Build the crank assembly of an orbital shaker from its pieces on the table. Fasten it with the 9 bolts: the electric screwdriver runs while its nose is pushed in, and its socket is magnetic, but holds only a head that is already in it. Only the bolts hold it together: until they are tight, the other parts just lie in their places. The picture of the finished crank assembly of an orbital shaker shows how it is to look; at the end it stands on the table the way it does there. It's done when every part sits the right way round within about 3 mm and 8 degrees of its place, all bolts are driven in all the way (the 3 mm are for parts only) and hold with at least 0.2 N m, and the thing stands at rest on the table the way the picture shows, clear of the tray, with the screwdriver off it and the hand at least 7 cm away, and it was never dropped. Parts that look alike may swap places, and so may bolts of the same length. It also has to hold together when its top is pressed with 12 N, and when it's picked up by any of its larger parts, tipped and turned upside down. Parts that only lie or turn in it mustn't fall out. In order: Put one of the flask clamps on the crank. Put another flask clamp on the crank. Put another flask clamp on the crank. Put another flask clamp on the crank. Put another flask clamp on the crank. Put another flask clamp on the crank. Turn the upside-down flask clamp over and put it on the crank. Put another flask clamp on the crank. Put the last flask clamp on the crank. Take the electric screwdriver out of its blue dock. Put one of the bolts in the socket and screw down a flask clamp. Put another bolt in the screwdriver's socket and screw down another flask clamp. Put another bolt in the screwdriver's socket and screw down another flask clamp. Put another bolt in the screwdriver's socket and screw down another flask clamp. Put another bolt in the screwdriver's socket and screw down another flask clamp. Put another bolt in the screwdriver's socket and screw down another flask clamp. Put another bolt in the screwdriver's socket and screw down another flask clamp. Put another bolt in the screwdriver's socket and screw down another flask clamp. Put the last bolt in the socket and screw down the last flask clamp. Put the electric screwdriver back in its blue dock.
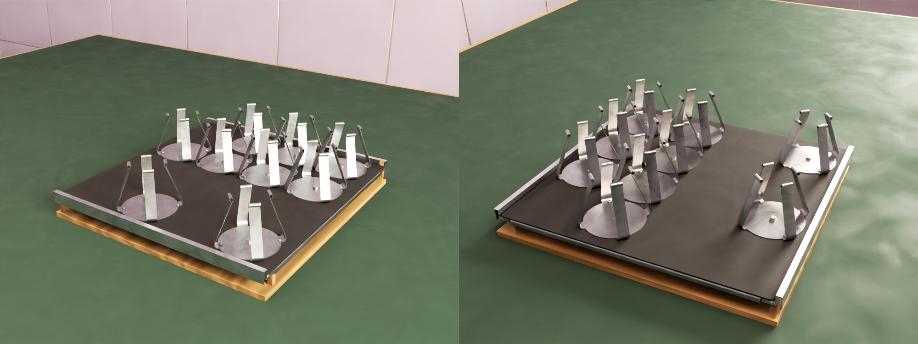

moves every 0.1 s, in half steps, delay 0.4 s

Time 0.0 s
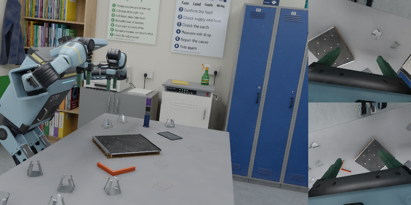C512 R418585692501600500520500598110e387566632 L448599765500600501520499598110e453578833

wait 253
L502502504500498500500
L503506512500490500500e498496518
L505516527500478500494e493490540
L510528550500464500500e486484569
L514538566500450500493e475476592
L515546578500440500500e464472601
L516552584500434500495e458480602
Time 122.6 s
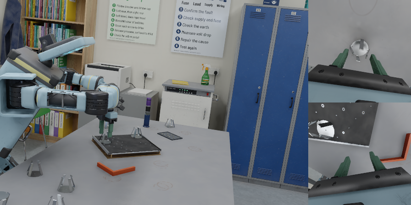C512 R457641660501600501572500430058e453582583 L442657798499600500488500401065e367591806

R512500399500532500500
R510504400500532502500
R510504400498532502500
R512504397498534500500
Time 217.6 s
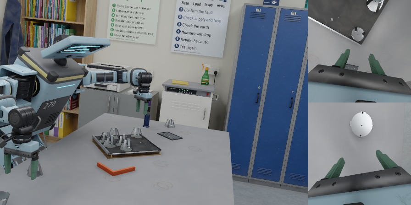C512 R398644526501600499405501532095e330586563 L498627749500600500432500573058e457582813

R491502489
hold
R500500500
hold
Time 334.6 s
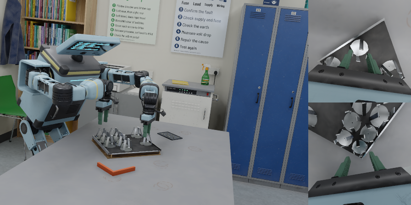C512 R445640715501600500468501405057e402591651 L509651710500600500468500405042e493579783

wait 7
L500502500
hold
L500500500
L500500498
L500500496
L500500496
L500500496
L500500496
hold
hold
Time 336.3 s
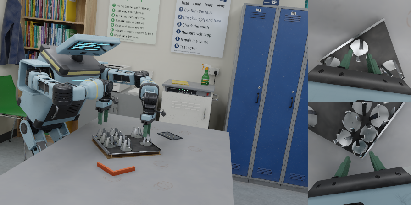C512 R445640715501600500468501405057e402591651 L510651710500600500468500405042e493580783

hold
hold
hold
hold
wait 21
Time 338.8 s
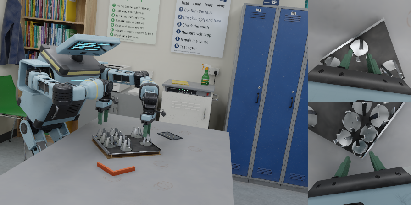C512 R445640715501600500468501405057e402591651 L510651709500600501468500405042e493580782

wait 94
L500502498498500500515
hold
hold
hold
hold
L500494500
L500488502
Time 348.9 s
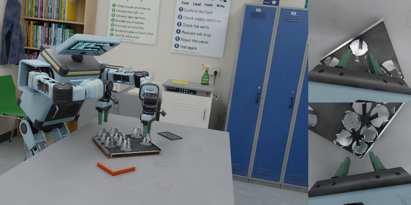C512 R445640715501600500468501405057e402591651 L509651709500600500468500405057e493580782

L500478502
L500468502
L502464500
L502464500
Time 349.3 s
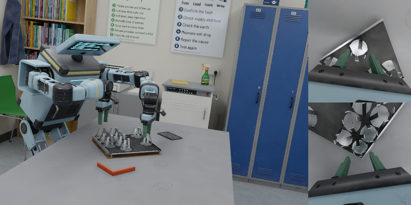C512 R445640715501600500468501405057e402591651 L510651709500600499468500405057e493580783

L500474500
L500482500
hold
hold
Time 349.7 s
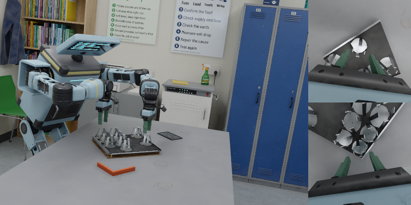C512 R445640715501600500468501405057e402591651 L510643709500600499468499405057e493576784

L500500500
hold
hold
hold
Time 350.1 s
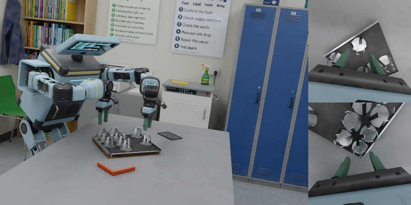C512 R445640715501600500468501405057e402591651 L510640709500600499468500405057e493574784

B500501501
B500504509
B499508521
B499514534
B498520546
B498524557
B497527565
B496529571
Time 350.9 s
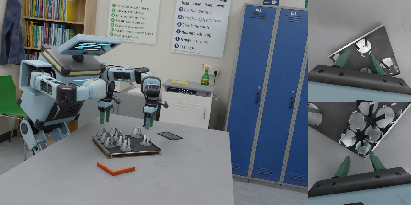C512 R448640720501600500472501404057e406591654 L513640717500600500472500404057e493574789

B496531574
B496531576
B496531575
B496529572
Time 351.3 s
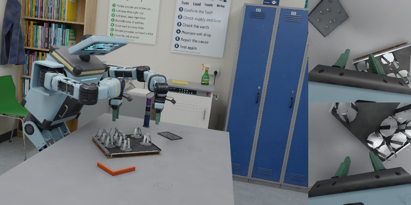C512 R462640745501600501490501401057e430591670 L526640754500600500490500401057e494574818

B497527566
B498524557
B498520547
B498514535
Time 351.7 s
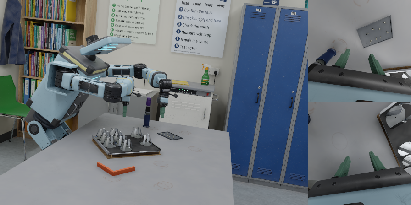C512 R472640780501600501512501401057e457591700 L533640803500600499512499401057e487574858

B499509523
B500504511
hold
hold
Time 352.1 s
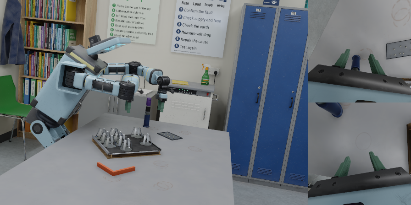C512 R474640806501600501528500404057e474591726 L530640838500600499528499404057e475574887

hold
hold
hold
hold
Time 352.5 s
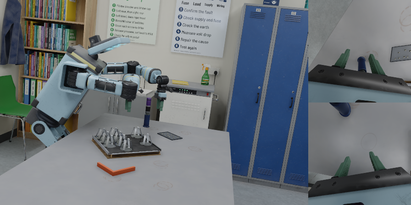C512 R474640810501600501531501405057e477591733 L529640844500600500531499405057e471574894

hold
hold
hold
hold
hold
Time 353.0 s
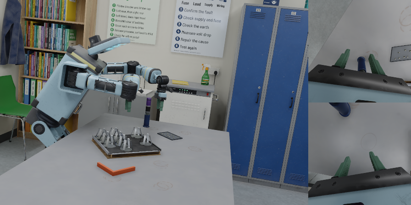C512 R474640810501600501531501405057e477591733 L529640844500600500531500405057e471574894

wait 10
L499496508
L498492518
L497484542
L495478562
L495476576
L495478576
L499482560
L499486540
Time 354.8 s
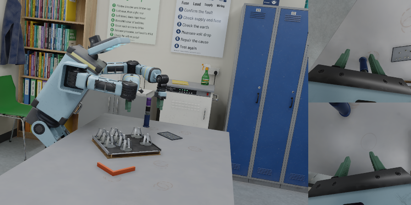C512 R474640810501600501531501405057e477591733 L529638848501600500531500405057e470573898

L500494520
hold
L500500500
hold
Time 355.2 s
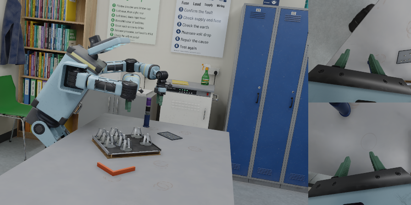C512 R473640810501600501531501405057e477591733 L528634864501600499531499405057e466571909

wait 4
R504496502
R511488505
R525476513500500500505
R543464525
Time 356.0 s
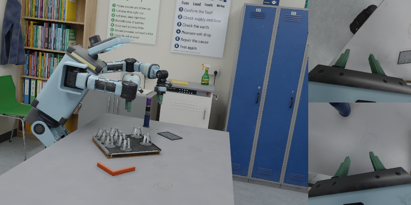C512 R474640810501600501531501405057e477591733 L528633866500600500531499405057e465571910

R556452535500500500497
R566440542
R571434545
R574428543
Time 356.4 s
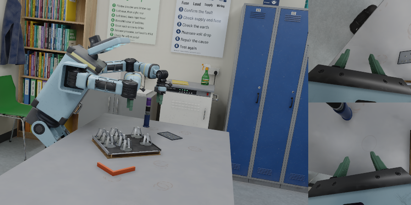C512 R477636812501600501531501405062e477589734 L528633866500600500531500405057e465571910

R570432538
R563440533
R549452526500500498505e493452543
R534468518
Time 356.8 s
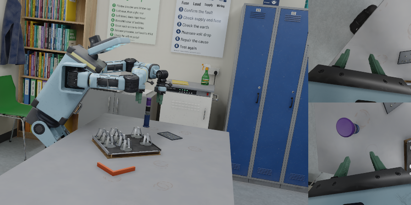C512 R492623821500600501531501405059e479582744 L528633866500600500531500405057e465571910

R521482510500500498497e494474517
Le500504500
R504498500
hold
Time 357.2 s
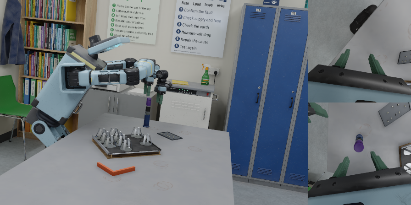C512 R504611827500600501531500405064e478573755 L528632866501600500531499405057e465570910

hold
hold
hold
hold
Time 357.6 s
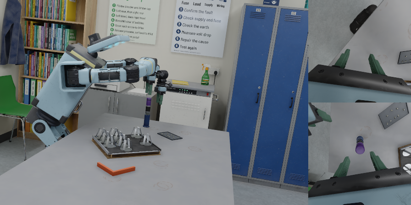C512 R506610828501600501531500405061e477569758 L528633866500600500531500405057e465570910

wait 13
R502504500
R504510500
R506520501
R508530499
R508542499
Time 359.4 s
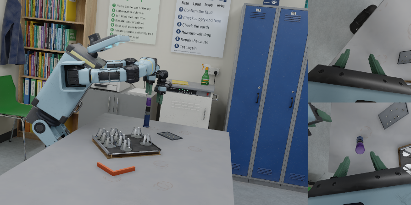C512 R506610828501600501531500405061e477569758 L528633866500600500531499405057e465570910

R508554499
R506560499
R502560500
R502556502500500500500
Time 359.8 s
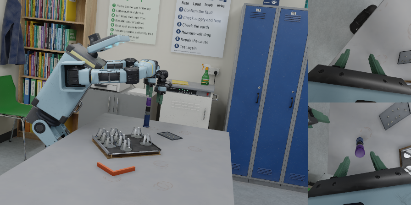C512 R507615828501600501531500405061e478572758 L528633866500600500531499405057e465570910

R500552502
R500544502
R500534500
R500522500
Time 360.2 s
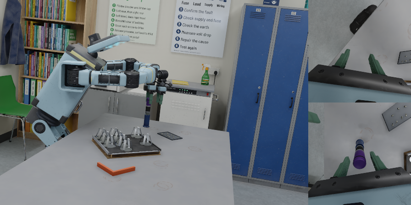C512 R508626828501600501531500405061e478578757 L528633866500600500531499405057e465570910

R500514500
hold
hold
hold
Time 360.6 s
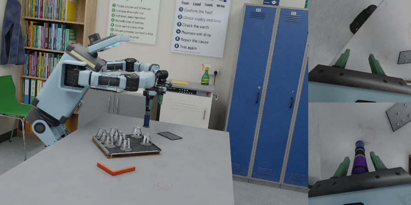C512 R508636828501600500531500405061e478583757 L528633866500600500531499405057e465570910

hold
hold
hold
hold
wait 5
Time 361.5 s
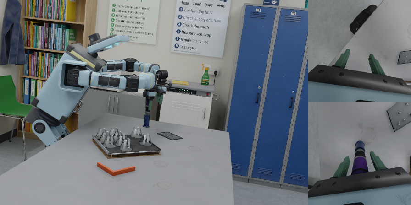C512 R508637828501600501531500405061e478584757 L528633866500600500531499405057e465570910

R500500500500500500460
R500500500500500500460
R500500500500500500460
R500500500500500500460
R500502502500500500467
hold
R500498502
R500492502
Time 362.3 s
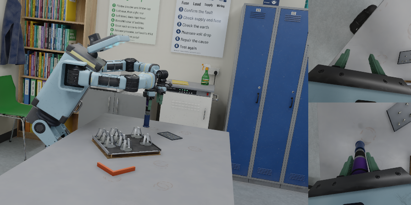C512 R508637828501600500531500405033e478584757 L528633866500600500531499405057e465570910

R500478502
R500458500
R500444500
R500434500
R500432500
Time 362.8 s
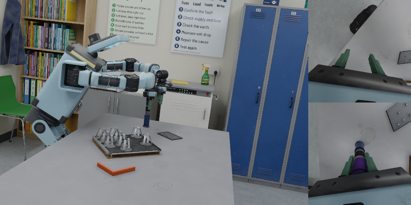C512 R509637828501600500531500405033e478584757 L528633866500600500531500405057e465570910

R500434498
R500438498
R500440500
R498454502
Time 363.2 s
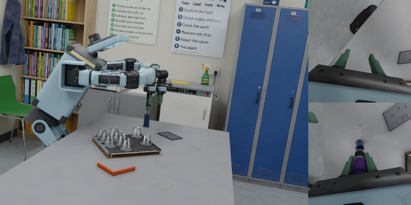C512 R509626828501600500531500405033e478578758 L528633866500600500531499405057e465570910

R500468500
R500482498
R500492498
hold
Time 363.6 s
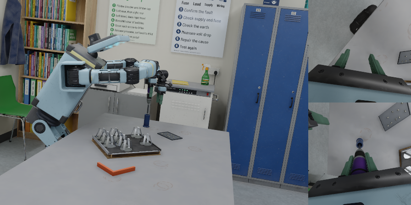C512 R508613828501600500531500405033e477571759 L528633866500600500531499405057e465570910

R500498500
hold
hold
B500500499
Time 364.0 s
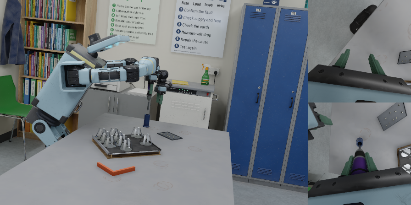C512 R508609828501600500531500405033e477569759 L528633866500600500531499405057e465570910

B500498492
B501494480
B502490465
B503487452
B503484441
B503482433
B503481429
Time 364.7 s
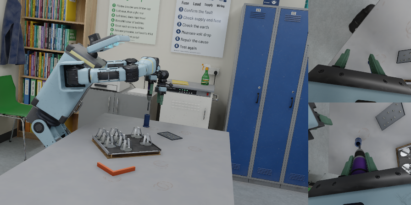C512 R509609824501600500529500404033e476569756 L530633862501600499529499404057e468570907

B504481426
B504481429
B503482433
B502484441
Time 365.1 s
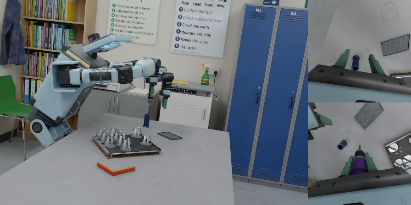C512 R511609799501600500515500401033e466569733 L536633833500600499515499401057e484570883

B502487451
B502490463
B502494477
hold
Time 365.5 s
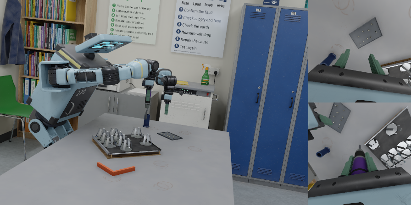C512 R505609757501600500491500400033e449569707 L539633784500600500491500400057e498570850

hold
hold
hold
hold
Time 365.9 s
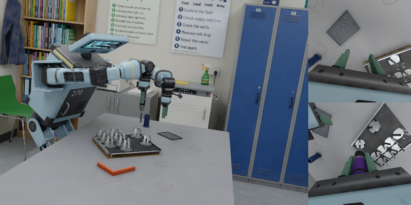C512 R499609738501600500479500402033e437569694 L535633761500600500479500402057e503570831

hold
hold
hold
hold
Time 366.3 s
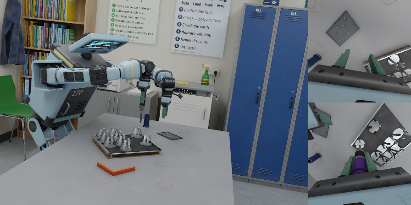C512 R499609739501600500479500402033e437569695 L535633761500600499479499402057e503570831

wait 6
L500502504500498500496
L501506510500494500500
L504516521500486500488
L504526533500476500500
L509536547500466500482
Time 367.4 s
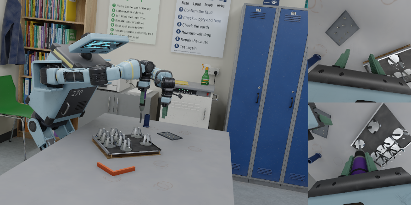C512 R499609738501600500479500402033e437569694 L535633761500600499479499402057e503570831

L513542558502458502500
L513542558502456502485
L508538551500460500500
L505528543500468500496
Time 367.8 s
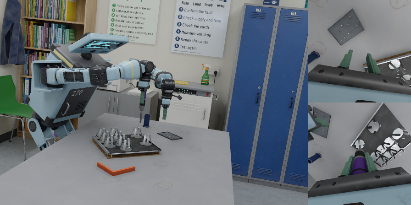C512 R499609738501600500479500402033e437569694 L536637766500600500493500400035e503572835

L503518529500480500500
L500512514500488500500
L500506504
hold
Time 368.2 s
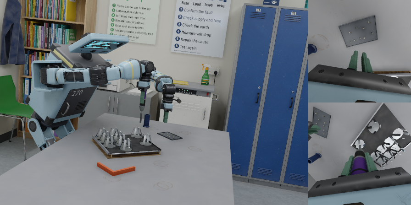C512 R499609738501600500479500402033e437569694 L538646778500600500523500403008e504575844

hold
hold
hold
hold
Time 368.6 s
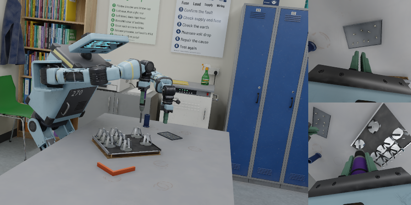C512 R499609738501600500479500402033e437569694 L538648781500600500531500405008e503576847

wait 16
L502502500500494500500
L508506499500480500500
L517512494500462500500
L525518489500444500500
L530522487500432500500
L533522490500426500500e502510464
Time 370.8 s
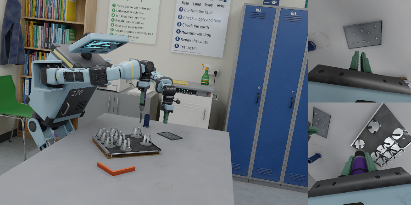C512 R499609738501600500479500402033e437569694 L539648781500600500532500405008e503576847

L535522492500426500500
L533520490500426500500
L532522488500428500500
L534522488500428500500
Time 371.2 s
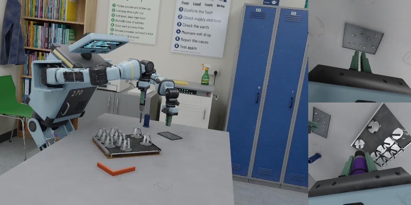C512 R499609738501600500479500402033e437569694 L544652779499600500570501429008e504579842

L529526489500436500500
L519530492500456500500
L511532493500474498500
L504528496500488498500
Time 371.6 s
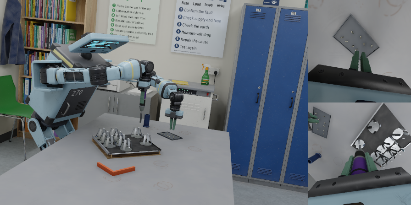C512 R499609738501600500479500402033e437569694 L552657777499600500597501476008e504582834

L502520500
hold
hold
hold
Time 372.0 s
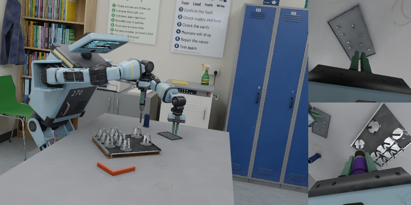C512 R499609738501600500479500402033e437569694 L556663775499600500600501506008e503587826

hold
hold
hold
hold
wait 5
